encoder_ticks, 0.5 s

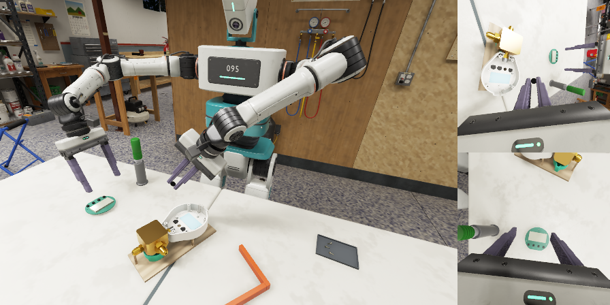R joints 88 55 -103 78 -72 69 -65, 521 -312 113, 0 29 -96, 99 -11 -4, 92. L joints 106 20 -127 86 -31 35 29, 506 -33 177, 0 -62 -79, 2 -79 62, 14. Torso joints 382. Base. Camera 933 280 540, -84 -30 -45, -36 93 4
3053,2670,871,2939,1230,2838,1313,92,3259,2279,601,3022,1693,2443,2377,14,382,0,0,2048

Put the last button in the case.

3046,2587,797,2888,1080,2829,1409,92,3271,2073,528,2861,1545,2594,3056,12,382,0,0,2048
